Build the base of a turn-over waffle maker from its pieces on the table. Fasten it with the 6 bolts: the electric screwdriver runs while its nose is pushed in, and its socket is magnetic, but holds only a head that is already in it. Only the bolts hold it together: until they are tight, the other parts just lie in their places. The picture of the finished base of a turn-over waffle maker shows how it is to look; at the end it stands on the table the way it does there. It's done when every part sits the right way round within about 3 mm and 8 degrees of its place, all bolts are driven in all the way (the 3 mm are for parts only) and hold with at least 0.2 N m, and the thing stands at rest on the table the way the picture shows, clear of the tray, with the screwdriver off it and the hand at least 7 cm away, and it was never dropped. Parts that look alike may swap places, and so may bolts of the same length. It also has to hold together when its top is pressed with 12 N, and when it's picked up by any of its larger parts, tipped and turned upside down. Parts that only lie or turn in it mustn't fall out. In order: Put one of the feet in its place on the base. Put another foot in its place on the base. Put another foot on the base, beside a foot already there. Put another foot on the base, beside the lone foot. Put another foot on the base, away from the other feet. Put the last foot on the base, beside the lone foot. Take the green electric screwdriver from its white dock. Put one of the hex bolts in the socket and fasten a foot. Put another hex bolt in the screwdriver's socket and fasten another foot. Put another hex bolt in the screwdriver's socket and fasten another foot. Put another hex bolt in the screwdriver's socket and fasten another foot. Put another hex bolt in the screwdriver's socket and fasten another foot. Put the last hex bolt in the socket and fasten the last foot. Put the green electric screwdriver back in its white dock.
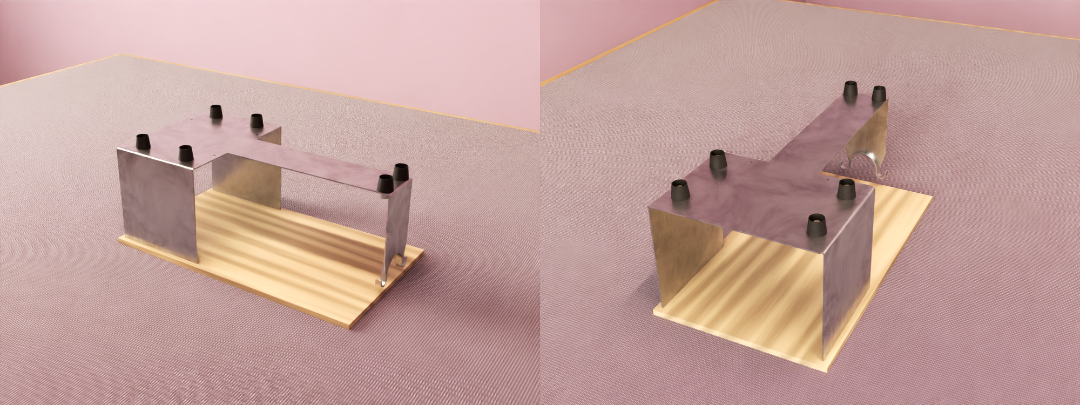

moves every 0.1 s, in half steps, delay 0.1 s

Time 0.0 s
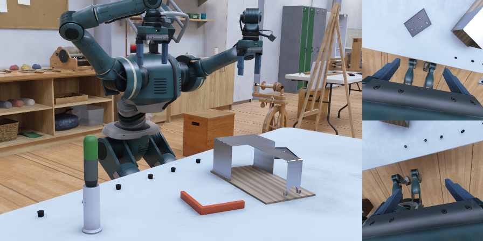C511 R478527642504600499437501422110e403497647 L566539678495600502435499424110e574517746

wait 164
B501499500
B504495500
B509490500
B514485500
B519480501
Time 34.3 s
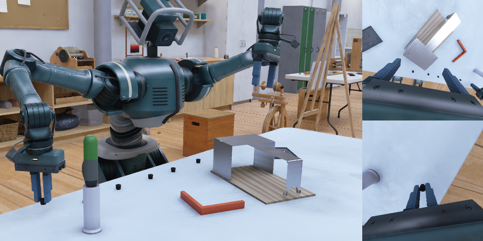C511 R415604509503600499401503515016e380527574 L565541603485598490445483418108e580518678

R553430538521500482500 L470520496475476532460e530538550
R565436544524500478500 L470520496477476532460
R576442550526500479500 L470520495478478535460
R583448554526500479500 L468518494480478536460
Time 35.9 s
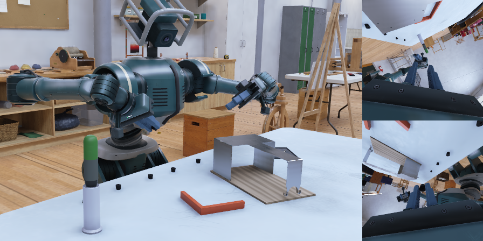C511 R484567556556556561418545534016e387542562 L540556599434517426552439439027e591561710

R591482557525500476500 L473508481491498535500
R589482556525502476500 L474504477491500527500
R590482554524502478500e550546470 L476504475494500517500
R588482554524502478500 L482500479497500510500
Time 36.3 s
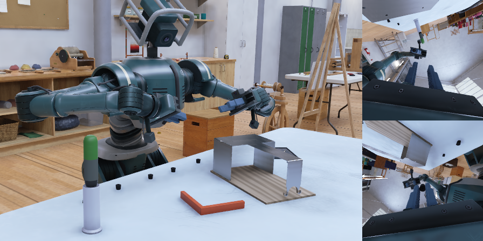C511 R504563569563534570425551543016e396552555 L534557594434497425566450444027e588574707

R585482555524502478500 L486500485
R580486551523502480500
R572486544521502482500 L499500497
R556490535515502486500
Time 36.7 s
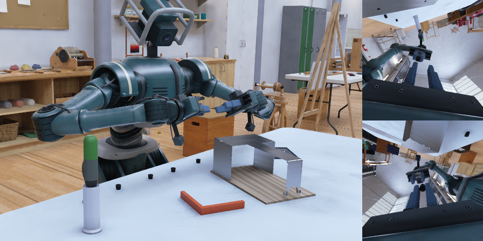C511 R522560580566511574433553552016e409564550 L532557592434494425567451444027e587576704

R537492523509502490500
R522496511506500494500
R510498503
hold
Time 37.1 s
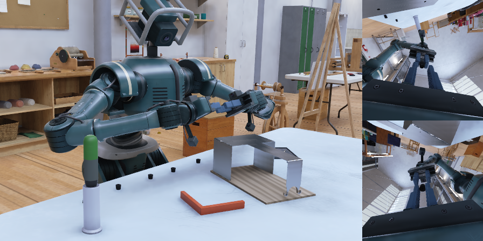C511 R529558585567501574437553556016e418571549 L532557592434494425567451444027e587575704

hold
hold
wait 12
L495498496
L490496492
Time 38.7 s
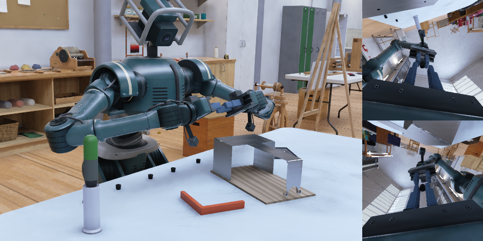C511 R529558585567502574437553556016e418571549 L532557592434494425567451444027e587575704

L487494489
L489494488
L491496489
L494498494
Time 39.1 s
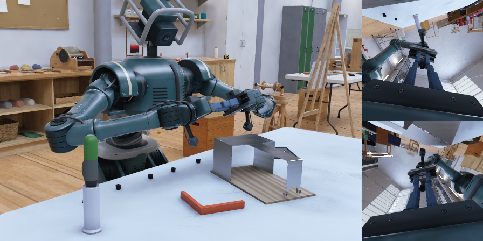C511 R529558585567502574437553556016e418571549 L529556589434494425567451444027e587574701

L495500496
hold
hold
L500500500500500500483
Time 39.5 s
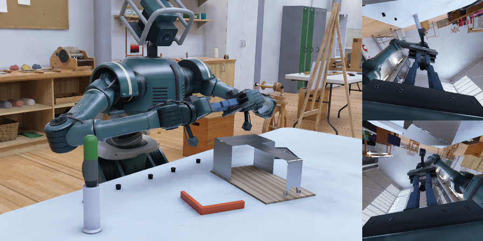C511 R529558585567502574437553556016e418571549 L528556588434494425567451444027e587574699

hold
hold
hold
hold
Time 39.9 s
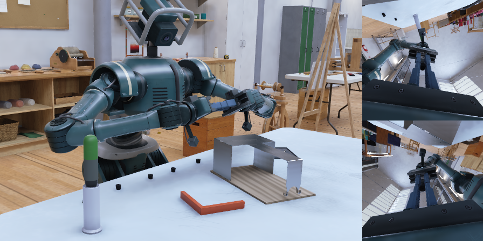C511 R529558585567502574437553556016e418571549 L528556588434495425567451444014e587574699

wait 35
R500500500500500500515
R500500500500500500511
hold
hold
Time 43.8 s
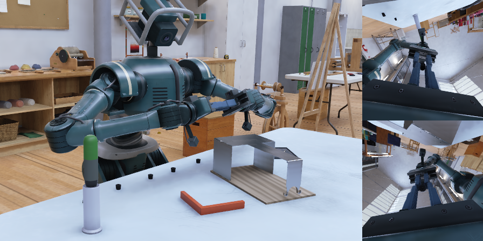C511 R529558585567502574437553556027e418571549 L528556588434494425567451444014e587574699

hold
R497500497 L501500503
R492502493497500501500 L504498506503500499500
R479502487496500505500 L510500509506500496500
R463500479493498508500 L514502509511500491500
R441502474489494513500 L516506507518500483500
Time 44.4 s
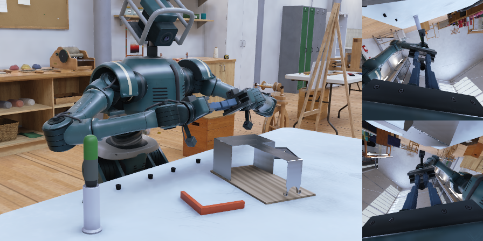C511 R527558583567504574436553556027e416570549 L529556590434497425566451443014e588572701

R421506470485492520500 L518512504527500475500
R409514470481492525500 L516518497535500469500
R400522470478490529500 L515522492538500466500
R399532467477490531500 L513526492541500465500e497402463
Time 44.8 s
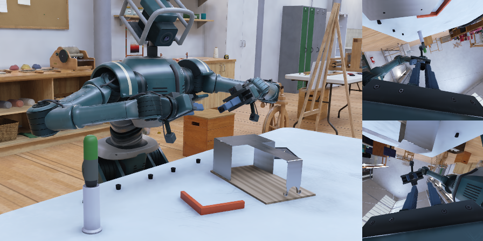C511 R514559578563518576428550548027e404559552 L533558590435517426560452436014e591556700

R397538467477490531500e445440533 L513528492541500465500
R397544467476490530500 L513526494541500465500
R399550467476490530500 L514524496540500462500
R405560469475492532500 L514526496540500462500
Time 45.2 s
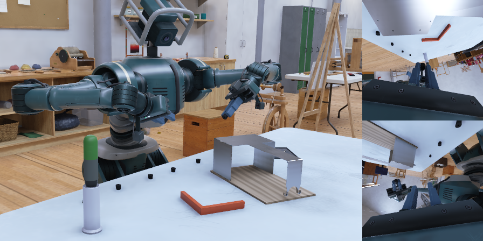C511 R489567570550546574414538534027e391546559 L536564588445558439547461421014e590536691

R411566471475494532500 L514524496539500464500
R418574473476492530500 L513524500541498465500
R426582474476492530500e488480517 L514524502541500465500
R437590475474494529500 L514524502539500464500
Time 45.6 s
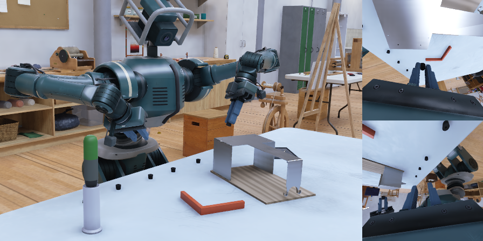C511 R472578564536565567407525526027e385536565 L539569588462582458539473412014e583524678

R450594479474496527500 L513524504538500466500
R463586486478496522500 L510522503533500471500
R473576493484496518500 L508522502526500477500
R484556499490498511500 L505518504518500483500
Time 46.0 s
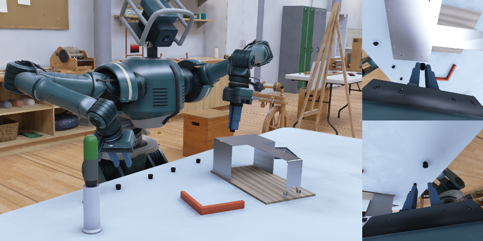C511 R459599559517583553402508518027e385534566 L542574589487598487534492406014e572518665

R494534500494500506500 L502512501511500491500
R498516499 L500508500506500496500
hold
hold
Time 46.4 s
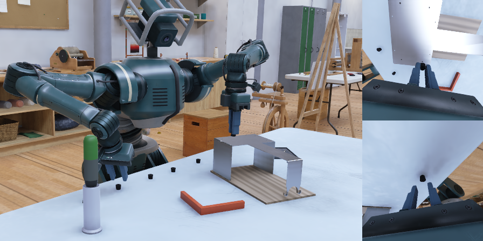C511 R457607559511587549401504517027e386536565 L542577589495600496534498406014e568517660

R500500500
hold
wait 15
R498506499 L500504500
R496514501 L500512500
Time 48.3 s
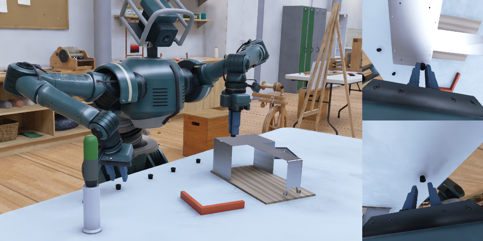C511 R456608559511587549401504517027e386535565 L542577589496600497534498406014e568517660

R497520501 L500518500
R500520500 L500520500
R500516500 L500518500
R497512501 L500516500
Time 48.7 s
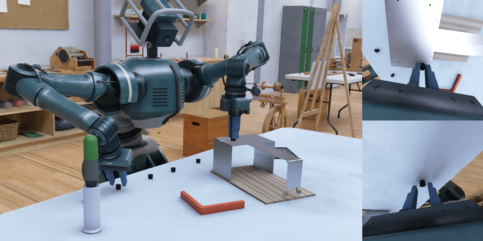C511 R456612559511587549401504517027e386536565 L542581589496600497534498406014e568519659

R497508501 L500512500
R498504499 L500510500
R498502499
hold
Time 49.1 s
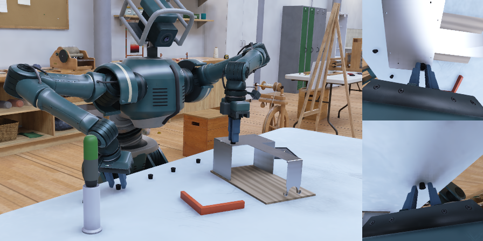C511 R456613559512587549402504517027e386537564 L542583589496600497534498406014e569520659

hold
R500500500500500500485
hold
hold
hold
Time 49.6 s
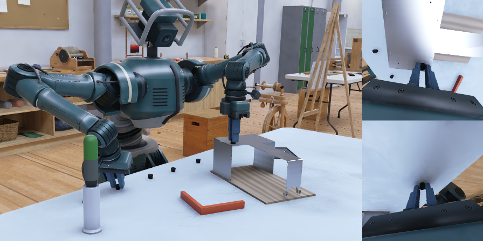C511 R455613559512587548402504517016e386536565 L542583589496600497534498406014e569520659

L500504500500500500514
R500500500500500500496 L500504500500500500509
hold
hold
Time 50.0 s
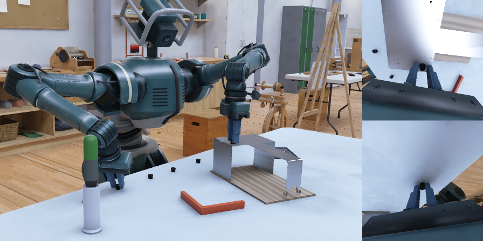C511 R455613559512587548402504517015e386536565 L542584589496600497534498406023e569520659

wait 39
R501498498 L500496500
R500492494 L499490502
R501480490503500499500 L500482500497500501500
R504464489503502497500 L498474499494500504500e505484512
R509446490509504492500 L498470499489498509500
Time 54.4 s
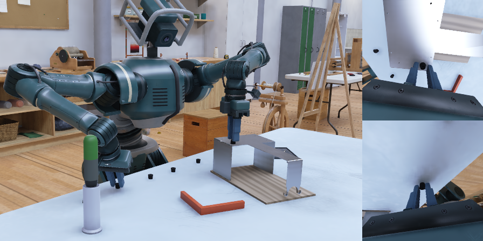C511 R455612558512587549402504517015e386536565 L542582589496600497534498406023e569519660

R518428497514506488500e491498508 L497470501482496515500
R534416507520508483500 L497474503479496520504
R553410519523508480500 L496478505473494525500
R566414530526510477500 L494482504470494528500
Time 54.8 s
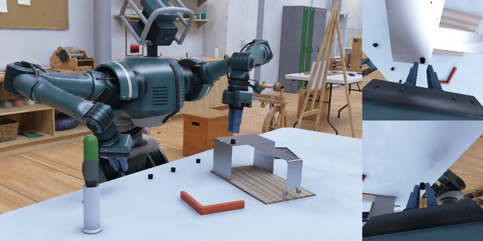C511 R460597557521580556403510522015e385535566 L542575589486598484536490407025e574517667

R580420539529510476500 L494482504469494532500
R588428541529510476500 L496484507469494532500
R592438540526510477500 L497484510471494532500
R596444540526512477500 L496482511471494532500
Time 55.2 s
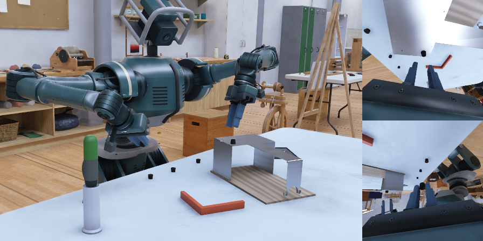C511 R475580565538562568407521532015e387540563 L541572590467586461544478413027e584524680

R601446539526512477500 L496482511471496531500
R603448538527512475500 L497480510471496531500
R606450537527512475500 L495478509471496532500
R606456537528512478500 L494478511470496534500
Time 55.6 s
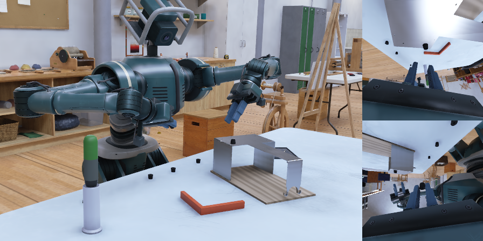C511 R497569573552541575415529544015e396551556 L540568593451566443553471420027e590534694

R602462535526512477500 L496478511471496532500
R593468532525512476500 L494478511471496532500
R583476529521510480500 L492476512470498534500
R566484524518508485500 L490478511470500534500
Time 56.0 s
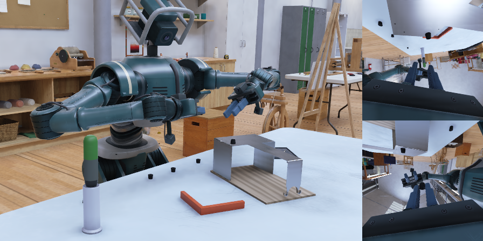C511 R518560581563516576424532556015e410564550 L539563595440538430563468429027e592548705

R547492517512506489500 L489480507472500533500
R526498511506504494500 L486482498476498530500
R510500503503502499500 L483484488479498525500e489558494
L480490483484500518500
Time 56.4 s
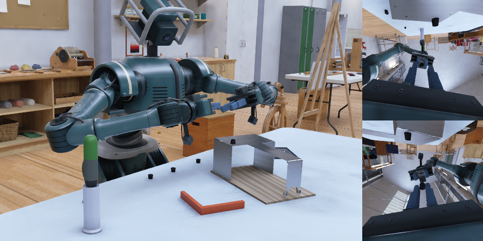C511 R529558586566503575429533562015e419571549 L536558597435508424571471436027e590564710

L478494482490500511500
L482498484496500507500
L487500487
L492500491
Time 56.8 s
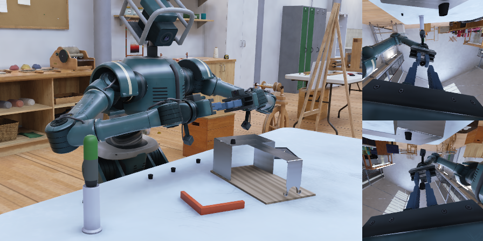C511 R529558586567503574429533562015e419572549 L532557593435495424574473439027e589571706

hold
hold
hold
hold
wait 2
